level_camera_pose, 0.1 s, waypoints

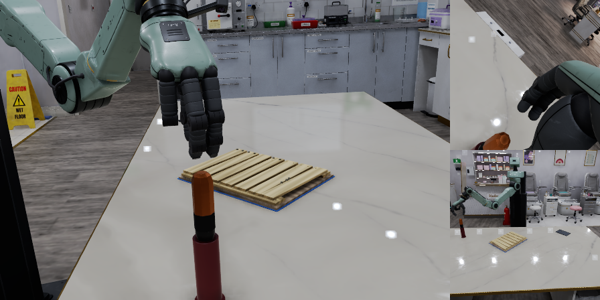R -47 176 590, 0 100 0, 28 0 -96, 56, tips 19 18 149, 31 94 150, 8 93 150, -13 48 79. Base. Camera 445, -2 32 95, 100 5 0
R488544398500600500528500404056t500500500i500500500m500500500r500500500 B500500500

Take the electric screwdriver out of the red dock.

R489548398499600499537499407055
